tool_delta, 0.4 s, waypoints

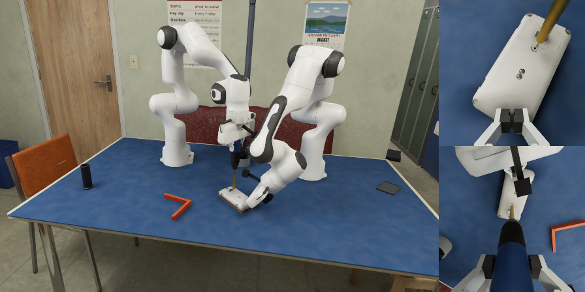R 79 432 1112, 1 100 -1, -64 0 -77, 37. L 144 636 1043, -58 77 28, 43 0 90, 4. Camera 681, 1 36 93, 100 -2 0

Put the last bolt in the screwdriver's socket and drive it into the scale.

R500501505500500500490 L498500502500500500503
